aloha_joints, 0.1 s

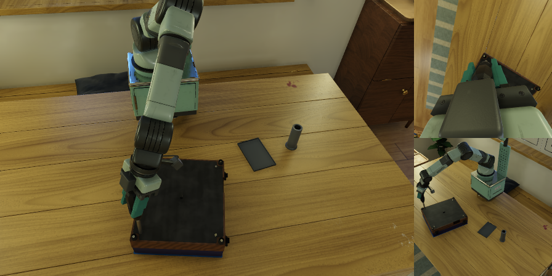R joints -15 49 -32 81 8 43 52, 604 -140 248, 17 -32 -93, -88 -47 0, 38. Camera 1063 -76 973, -66 17 -73, 20 98 5
[-0.270, 0.848, -0.561, 1.418, 0.137, 0.757, 0.910, 0.40]

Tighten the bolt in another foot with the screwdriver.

[-0.270, 0.853, -0.558, 1.425, 0.139, 0.742, 0.912, 0.00]
